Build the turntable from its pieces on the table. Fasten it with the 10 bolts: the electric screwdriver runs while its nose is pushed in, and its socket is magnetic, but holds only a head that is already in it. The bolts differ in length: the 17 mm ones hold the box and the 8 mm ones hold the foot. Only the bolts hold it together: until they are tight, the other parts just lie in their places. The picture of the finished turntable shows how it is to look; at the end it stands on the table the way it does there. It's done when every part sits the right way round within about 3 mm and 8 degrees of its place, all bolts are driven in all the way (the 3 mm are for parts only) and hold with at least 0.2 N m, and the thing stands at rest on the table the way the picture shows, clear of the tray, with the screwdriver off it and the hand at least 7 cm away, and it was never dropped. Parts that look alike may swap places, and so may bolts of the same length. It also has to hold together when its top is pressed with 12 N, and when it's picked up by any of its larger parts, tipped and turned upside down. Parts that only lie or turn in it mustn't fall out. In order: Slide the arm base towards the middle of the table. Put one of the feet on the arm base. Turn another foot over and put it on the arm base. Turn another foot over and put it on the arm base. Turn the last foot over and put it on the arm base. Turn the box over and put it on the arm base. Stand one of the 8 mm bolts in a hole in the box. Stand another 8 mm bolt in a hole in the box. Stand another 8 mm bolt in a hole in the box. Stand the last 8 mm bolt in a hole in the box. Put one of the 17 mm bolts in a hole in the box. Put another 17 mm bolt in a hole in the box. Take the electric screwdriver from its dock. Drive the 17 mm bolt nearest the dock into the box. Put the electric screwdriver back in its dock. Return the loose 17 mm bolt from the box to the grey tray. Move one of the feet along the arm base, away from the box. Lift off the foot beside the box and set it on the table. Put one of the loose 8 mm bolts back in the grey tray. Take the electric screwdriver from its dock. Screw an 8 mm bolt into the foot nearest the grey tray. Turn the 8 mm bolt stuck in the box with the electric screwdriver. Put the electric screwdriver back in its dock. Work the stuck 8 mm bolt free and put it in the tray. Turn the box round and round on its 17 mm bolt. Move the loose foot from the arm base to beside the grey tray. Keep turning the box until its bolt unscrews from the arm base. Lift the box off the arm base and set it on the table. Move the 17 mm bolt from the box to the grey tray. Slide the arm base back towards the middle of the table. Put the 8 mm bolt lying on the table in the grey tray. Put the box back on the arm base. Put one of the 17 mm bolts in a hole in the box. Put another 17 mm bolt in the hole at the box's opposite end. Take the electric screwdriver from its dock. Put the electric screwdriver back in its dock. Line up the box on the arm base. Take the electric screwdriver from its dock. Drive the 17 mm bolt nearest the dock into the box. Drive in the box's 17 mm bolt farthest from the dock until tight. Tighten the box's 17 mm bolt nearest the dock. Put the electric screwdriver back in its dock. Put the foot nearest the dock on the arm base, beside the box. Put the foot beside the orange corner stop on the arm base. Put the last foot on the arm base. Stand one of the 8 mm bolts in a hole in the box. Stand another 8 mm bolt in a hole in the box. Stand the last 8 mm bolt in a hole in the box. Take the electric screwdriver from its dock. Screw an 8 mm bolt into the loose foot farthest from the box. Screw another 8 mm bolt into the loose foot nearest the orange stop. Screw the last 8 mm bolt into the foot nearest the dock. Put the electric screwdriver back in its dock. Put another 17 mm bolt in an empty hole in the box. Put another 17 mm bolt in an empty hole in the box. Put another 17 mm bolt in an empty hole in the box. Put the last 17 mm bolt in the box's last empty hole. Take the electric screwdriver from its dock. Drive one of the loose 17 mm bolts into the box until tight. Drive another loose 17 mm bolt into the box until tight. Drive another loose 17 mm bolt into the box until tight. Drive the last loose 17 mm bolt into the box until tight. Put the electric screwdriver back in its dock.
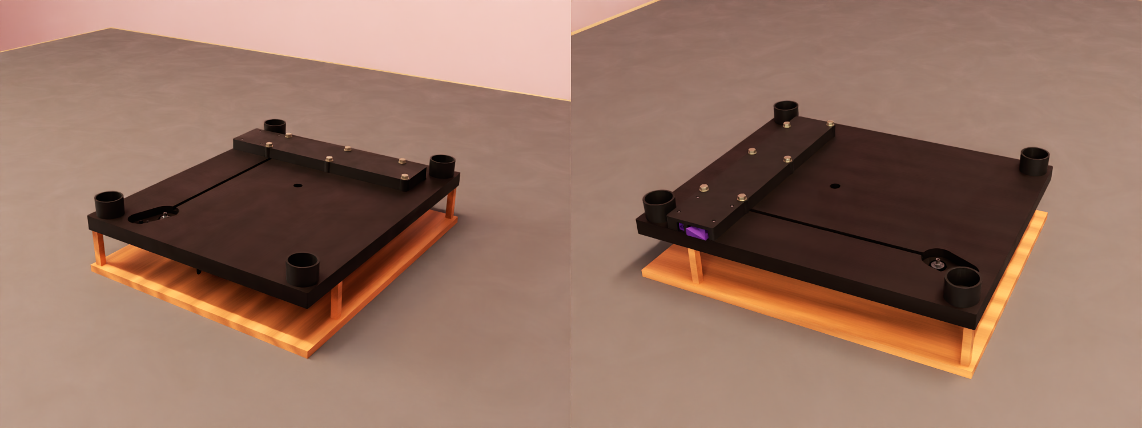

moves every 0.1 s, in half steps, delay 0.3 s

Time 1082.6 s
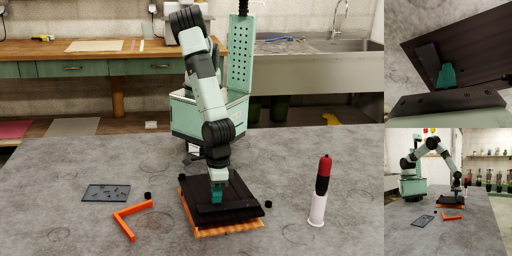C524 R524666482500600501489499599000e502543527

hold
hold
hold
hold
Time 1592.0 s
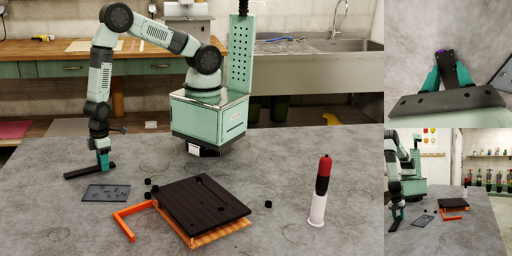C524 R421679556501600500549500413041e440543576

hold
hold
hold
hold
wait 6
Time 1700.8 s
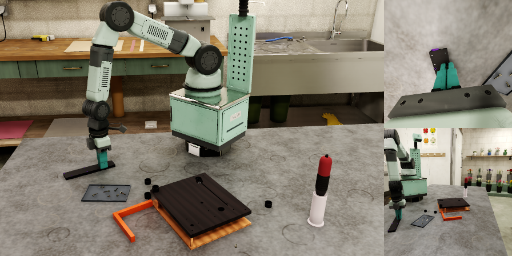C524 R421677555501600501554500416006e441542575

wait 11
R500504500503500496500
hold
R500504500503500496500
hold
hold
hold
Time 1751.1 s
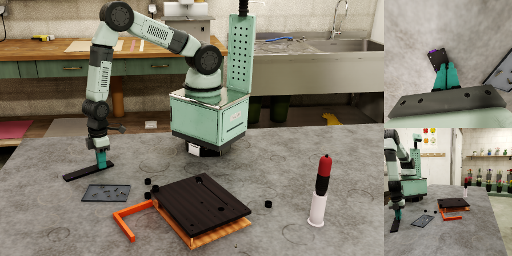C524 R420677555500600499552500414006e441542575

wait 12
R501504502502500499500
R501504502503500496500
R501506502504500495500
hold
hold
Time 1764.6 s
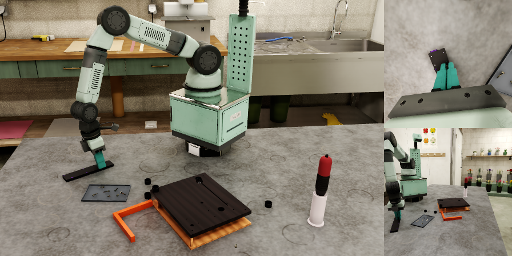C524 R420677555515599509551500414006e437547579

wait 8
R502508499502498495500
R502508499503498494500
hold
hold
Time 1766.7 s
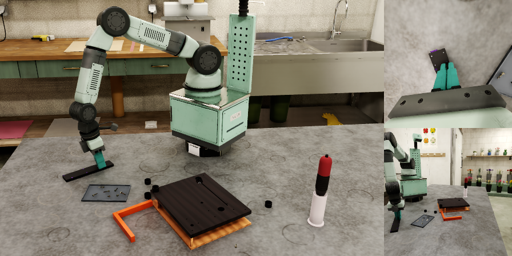C524 R420677555516598510552500414006e437548579

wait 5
R500508500502500495500
R500508500504500491500
hold
hold
hold
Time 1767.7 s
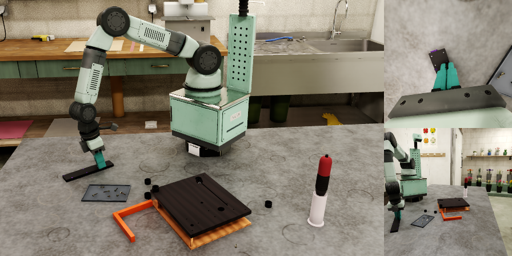C524 R420677555517598510552499415006e436548579

hold
hold
hold
hold
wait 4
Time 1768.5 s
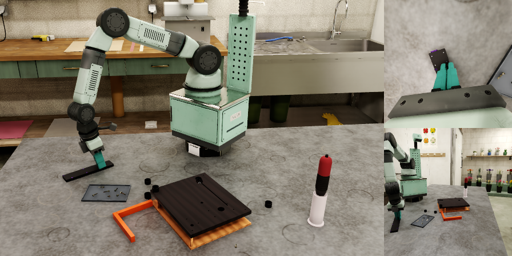C524 R420677555519598511552500414006e436549579

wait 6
R500508500503500494500
R500508500505500493500
hold
hold
R500508500502500495500
hold
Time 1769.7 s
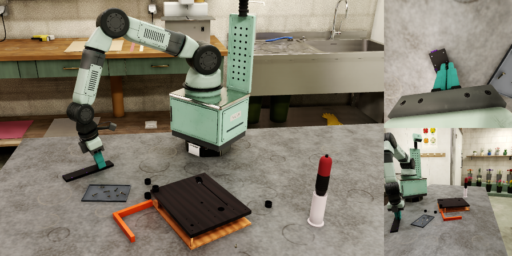C524 R420677555520597512552500414006e436549579

hold
hold
hold
hold
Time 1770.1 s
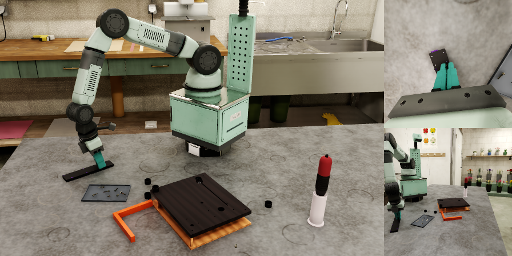C524 R420677555521597512552500415006e436550579

hold
hold
hold
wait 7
R502508499503500494500
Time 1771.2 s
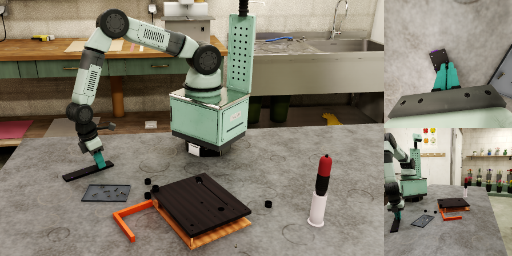C524 R420677555521597512552500414006e436550579

hold
R502508499503500494500
hold
hold
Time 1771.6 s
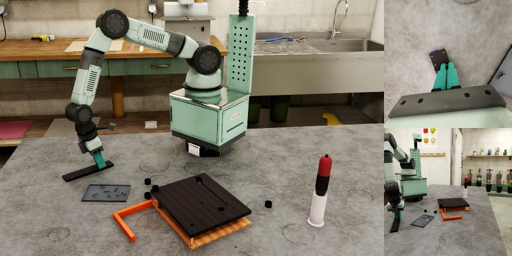C524 R420677555522597513552500414006e436550579

hold
hold
hold
hold
hold
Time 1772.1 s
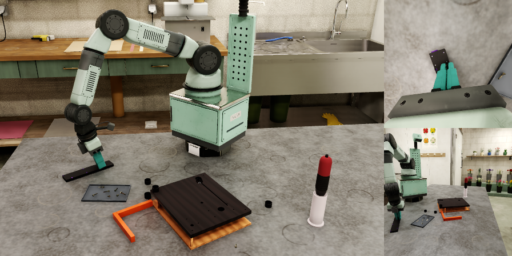C524 R420677555523596514552500414006e436550579

hold
hold
hold
hold
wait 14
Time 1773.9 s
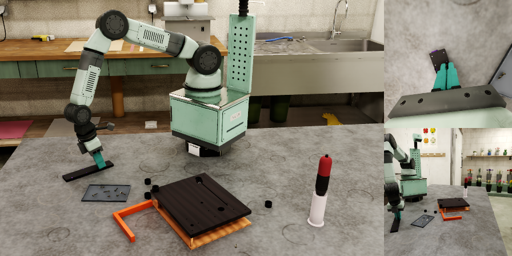C524 R420677555523596514551500414006e435551579

hold
hold
hold
hold
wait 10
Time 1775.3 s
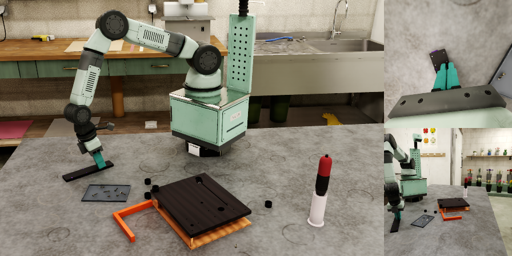C524 R420676555524596514552500414006e435551579

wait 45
R502506499
R502504499499500498516
R502502499
hold
hold
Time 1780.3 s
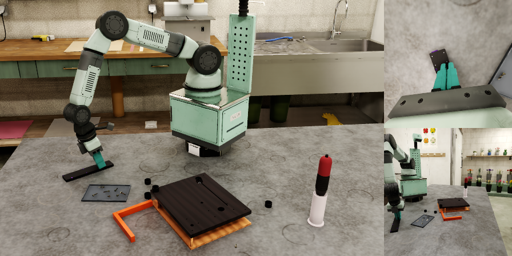C524 R420676555524596514552499414006e435551579

R497504504502500499500
hold
hold
R499500503
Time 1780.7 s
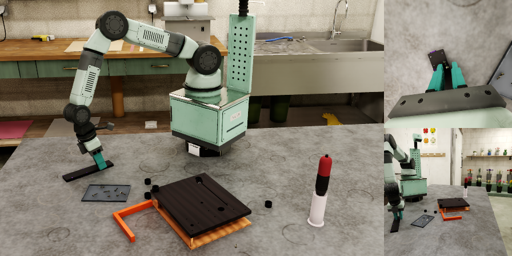C524 R420676554525596514552499415021e435551579

R499498503
R498494501497498504500
R499492498494494510500
R500490500492492514500
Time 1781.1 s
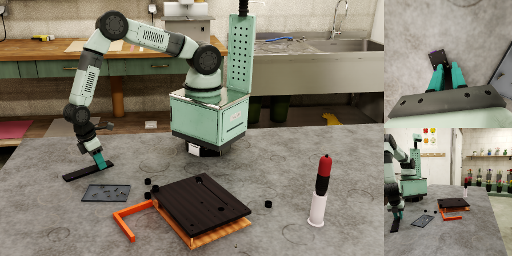C524 R420676555525596515552500414022e435551579

R502490499491492512500
R500490500491494512500
R500490500491492512500
R500490500492492514500
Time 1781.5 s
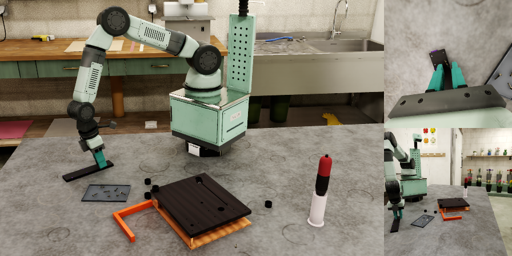C524 R420674555516598510556499417022e437546579

R502490499492492514500
R502490499491492512500
R501490502491492512500
R501492502493496508500
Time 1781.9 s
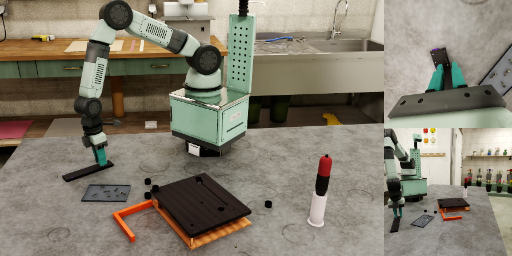C524 R420673555507600505560500420022e440541579

hold
hold
hold
hold
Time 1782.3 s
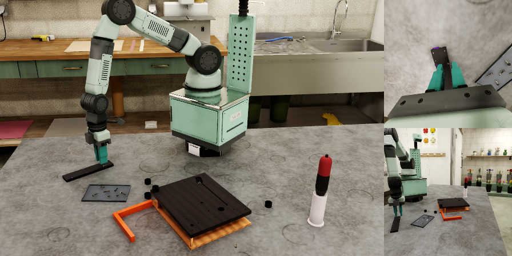C524 R420671555501600500563500422022e442538579

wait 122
R500498500
R500494500503496498500
R505494504515486489500
R508496507528476480500
R509500508534470471500
R507504508533470470500
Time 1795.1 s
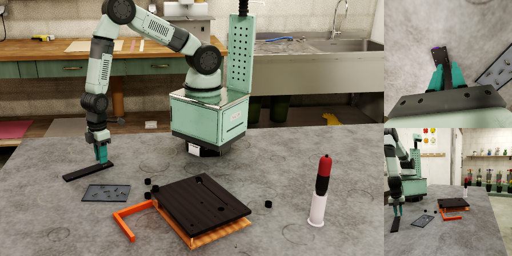C524 R420670555502600502564500423022e442538579

R504510507530472472500
R503512505523478476500
R502508503514488485500
hold
